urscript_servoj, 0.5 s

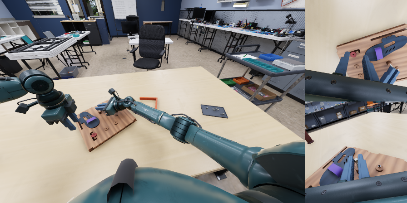R joints 53 -6 -57 47 -79 30 -67, 595 204 71, 33 90 -27, 94 -34 1, 11. L joints 100 57 -103 108 94 -84 140, 442 261 132, 0 0 -100, 100 -1 0, 32. Torso joints 323. Base. Head -12 42. Camera 111 -18 498, 73 -16 -67, -21 -98 0
servoj([0.9164, -0.1103, -0.9897, 0.8149, -1.3714, 0.5156, -1.1777]) # right
rq_move(230) # right
servoj([1.7492, 0.9925, -1.7894, 1.8807, 1.6432, -1.4739, 2.4396]) # left
rq_move(181) # left
set_torso([0.323])
set_base([0.000, 0.000, 0.0000])
set_head([-0.2108, 0.7294])

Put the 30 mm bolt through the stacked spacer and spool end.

servoj([0.9093, -0.1192, -0.9776, 0.7950, -1.3606, 0.5210, -1.2092]) # right
rq_move(255) # right
set_base([0.000, 0.000, 0.0002])
